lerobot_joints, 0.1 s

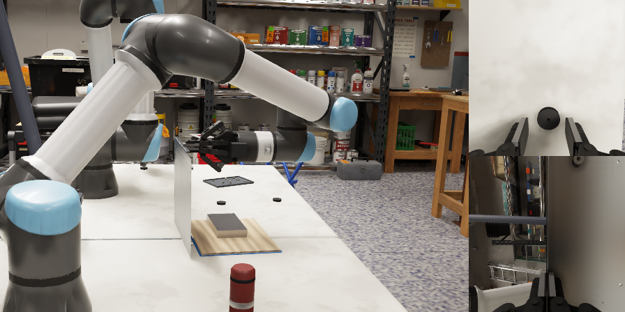R joints 29 44 67 21 66 -90, 332 -4 229, -100 -9 1, -1 0 -100, 1. L joints -87 1 140 141 90 -92, 208 763 40, 0 0 -100, 8 100 0, 40. Camera 232 -1391 485, 14 97 -19, 99 -13 4
{"right_j1.pos": 29.0, "right_j2.pos": 44.2, "right_j3.pos": 67.1, "right_j4.pos": 20.5, "right_j5.pos": 66.0, "right_j6.pos": -90.3, "right_grip.pos": 1, "left_j1.pos": -87.4, "left_j2.pos": 1.1, "left_j3.pos": 140.5, "left_j4.pos": 141.3, "left_j5.pos": 89.7, "left_j6.pos": -92.3, "left_grip.pos": 47}

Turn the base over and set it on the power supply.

{"right_j1.pos": 29.0, "right_j2.pos": 44.3, "right_j3.pos": 67.3, "right_j4.pos": 21.0, "right_j5.pos": 66.1, "right_j6.pos": -90.3, "right_grip.pos": 0, "left_j1.pos": -87.4, "left_j2.pos": 1.1, "left_j3.pos": 140.5, "left_j4.pos": 141.3, "left_j5.pos": 89.7, "left_j6.pos": -92.3, "left_grip.pos": 47}
